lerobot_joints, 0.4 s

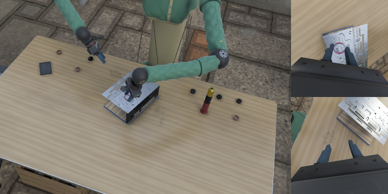R joints 79 69 -95 119 -72 51 -84, 642 -248 163, 0 62 -78, 84 42 33, 56. L joints 74 26 -74 81 86 -83 4, 898 12 192, -2 -30 -95, -73 -65 22, 36. Torso joints 693. Base. Camera 1972 364 1554, -62 -15 -77, -31 95 7
{"right_j1.pos": 79.1, "right_j2.pos": 68.6, "right_j3.pos": -94.8, "right_j4.pos": 118.7, "right_j5.pos": -71.7, "right_j6.pos": 51.0, "right_j7.pos": -84.3, "right_grip.pos": 51, "left_j1.pos": 74.1, "left_j2.pos": 25.8, "left_j3.pos": -74.0, "left_j4.pos": 80.6, "left_j5.pos": 85.6, "left_j6.pos": -82.8, "left_j7.pos": 4.4, "left_grip.pos": 33, "t1.pos": 693.2, "forward.pos": 0.0, "left.pos": 0.0, "turn_left.pos": 0.0}

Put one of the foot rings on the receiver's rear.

{"right_j1.pos": 80.7, "right_j2.pos": 73.7, "right_j3.pos": -99.5, "right_j4.pos": 124.6, "right_j5.pos": -89.9, "right_j6.pos": 60.9, "right_j7.pos": -75.5, "right_grip.pos": 51, "left_j1.pos": 78.5, "left_j2.pos": 20.0, "left_j3.pos": -82.9, "left_j4.pos": 73.7, "left_j5.pos": 78.6, "left_j6.pos": -89.5, "left_j7.pos": 1.7, "left_grip.pos": 30, "t1.pos": 694.2, "forward.pos": 0.0, "left.pos": -0.1, "turn_left.pos": 0.0}
